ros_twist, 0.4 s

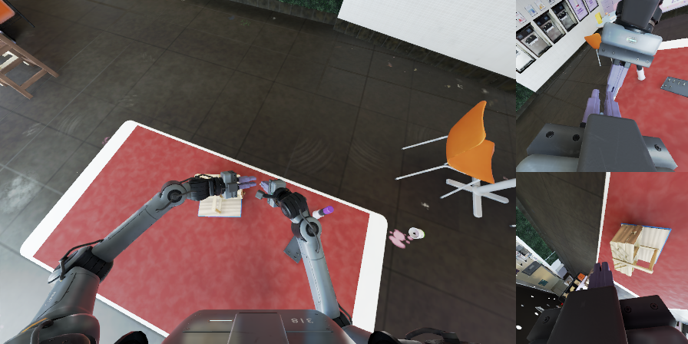R 433 -31 347, 56 40 -72, -80 6 -59, 2. L 433 23 390, 26 -89 -37, -82 0 -58, 13. Base. Head 0 69. Camera 216 0 1049, 36 0 -93, 0 -100 0

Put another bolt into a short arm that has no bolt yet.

right_twist: {linear: {x: 0.034, y: 0.021, z: 0.035}, angular: {x: -0.06, y: 0.04, z: 0.13}}
right_gripper: {position: 0.001}
left_twist: {linear: {x: 0.006, y: -0.011, z: -0.008}, angular: {x: 0.00, y: 0.00, z: 0.00}}
left_gripper: {position: 0.013}
cmd_vel: {linear: {x: 0.000, y: 0.000}, angular: {z: 0.000}}
head: {pan: 0.00, tilt: 0.00}
